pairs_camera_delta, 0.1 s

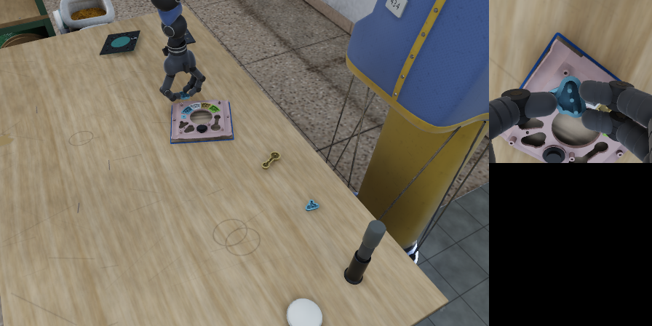R -213 -239 1355, -1 66 75, 78 -47 42, 22, tips 0 -25 159, 15 17 160, -15 22 160. Base. Camera 1696, 1 -66 -75

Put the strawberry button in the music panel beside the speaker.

position x=+6 y=+16 z=-15 rotation rx=-0.2 ry=-10.6 rz=-12.1 grip=-15 thumb thumb_x=+0 thumb_y=+3 thumb_z=-2 index index_x=+0 index_y=-2 index_z=-1 middle middle_x=+0 middle_y=-2 middle_z=-1 | base forward=+0 left=+0 turn_left=+0.0
